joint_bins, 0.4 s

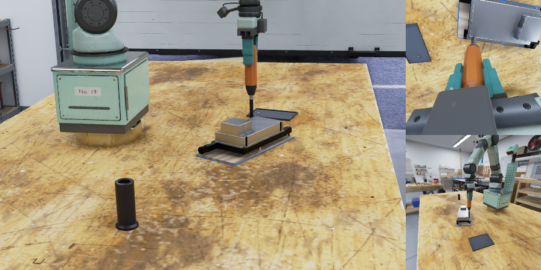R joints -18 27 -5 115 3 37 20, 417 71 231, 1 0 -100, -16 -99 0, 32. Camera 637 -1728 570, -19 94 -30, 98 19 -2

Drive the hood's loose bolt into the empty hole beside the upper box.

127 128 127 128 127 127 129 0
